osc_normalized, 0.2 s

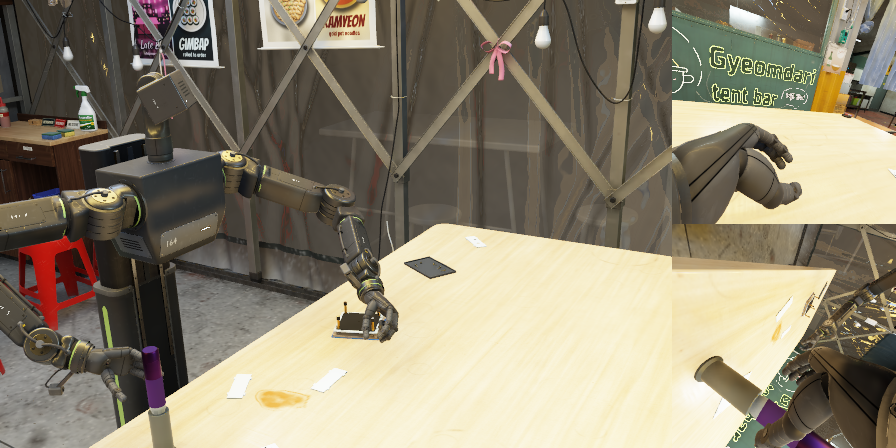R 375 -406 124, 93 -10 -35, 6 99 -12, 70, tips 12 -2 105, 17 80 105, 4 81 105, -10 81 102, -23 80 90. L 630 41 103, 13 -79 -59, -99 -7 -13, 24, tips 13 -21 104, 20 -58 105, 6 -57 105, -8 -34 55, -18 -33 50. Base. Camera 1397 -1172 837, -55 78 -31, 82 56 -5

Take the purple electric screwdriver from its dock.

[0.145, -0.008, -0.004, 0.000, 0.000, 0.000, -0.64, 0.001, 0.041, 0.008, 0.004, -0.026, 0.003, 0.003, -0.016, 0.000, 0.000, -0.027, 0.000, 0.001, -0.011, 0.004, 0.000, 0.000, 0.000, 0.000, 0.000, 0.000, 0.40, 0.000, 0.000, 0.000, 0.000, 0.000, 0.000, 0.000, 0.000, 0.000, 0.000, 0.000, 0.000, 0.000, 0.000, 0.000, 0.000, 0.000, 0.000]
